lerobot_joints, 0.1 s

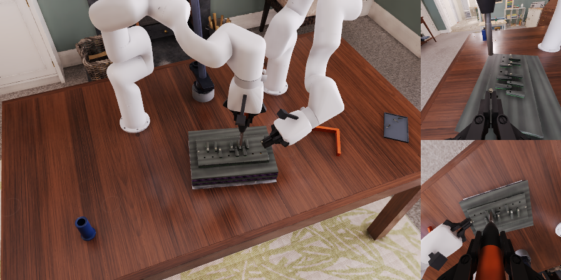R joints 20 3 19 101 -1 76 71, 449 -24 1066, 1 0 -100, -53 -85 -1, 30. L joints -34 13 43 138 79 59 -148, 454 84 907, 1 -92 -40, -100 3 -8, 2. Camera 1114 -388 1861, -60 23 -77, 35 94 1
{"right_j1.pos": 20.1, "right_j2.pos": 2.8, "right_j3.pos": 18.8, "right_j4.pos": 101.2, "right_j5.pos": -1.4, "right_j6.pos": 75.8, "right_j7.pos": 71.2, "right_grip.pos": 33, "left_j1.pos": -34.1, "left_j2.pos": 12.8, "left_j3.pos": 42.8, "left_j4.pos": 138.1, "left_j5.pos": 78.6, "left_j6.pos": 58.7, "left_j7.pos": -148.4, "left_grip.pos": 2}

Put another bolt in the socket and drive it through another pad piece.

{"right_j1.pos": 20.1, "right_j2.pos": 2.8, "right_j3.pos": 18.8, "right_j4.pos": 101.1, "right_j5.pos": -1.3, "right_j6.pos": 75.9, "right_j7.pos": 71.2, "right_grip.pos": 0, "left_j1.pos": -31.3, "left_j2.pos": 20.5, "left_j3.pos": 46.4, "left_j4.pos": 135.4, "left_j5.pos": 84.9, "left_j6.pos": 55.3, "left_j7.pos": -149.7, "left_grip.pos": 0}
